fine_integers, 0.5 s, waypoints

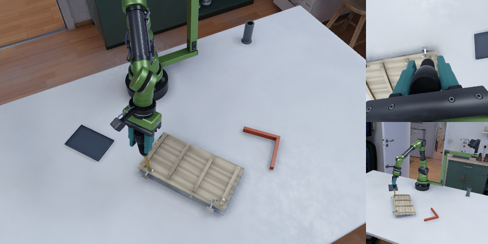R 363 -154 189, 14 -20 -97, -82 -58 0, 39. Camera 854 -260 967, -53 26 -81, 45 90 0
36300,-15446,18883,26691,-13799,3348,3884

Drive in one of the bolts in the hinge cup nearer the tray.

36367,-15496,18730,26640,-13765,3392,8
